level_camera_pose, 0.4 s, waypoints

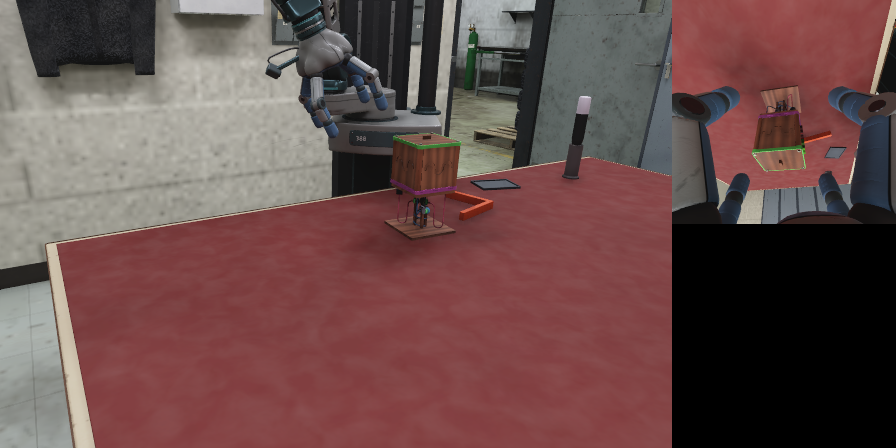R 27 152 1023, 44 89 11, 43 -32 85, 130, tips 0 -74 158, 74 0 157, 0 74 158, -74 0 158. Base. Camera 1169, 1 36 93, 100 -2 0
R507538506544589511543468585130t500500500i500500500m500500500r500500500 B500500500

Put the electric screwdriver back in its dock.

R497537502530595507546479586129
